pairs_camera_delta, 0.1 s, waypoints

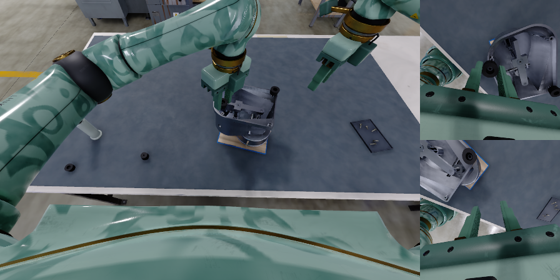R 290 -156 425, 0 47 88, 78 -56 29, 38. L 36 -107 450, -1 47 88, 76 -57 31, 28. Base. Head 1 62. Camera 1354, 0 -46 -89

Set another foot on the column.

R: position x=-1 y=-1 z=+0 rotation rx=-0.1 ry=-0.8 rz=+0.0 | L: position x=+6 y=+7 z=+19 rotation rx=+0.5 ry=+1.0 rz=+0.9 grip=-28 | base forward=+0 left=+0 turn_left=+0.0
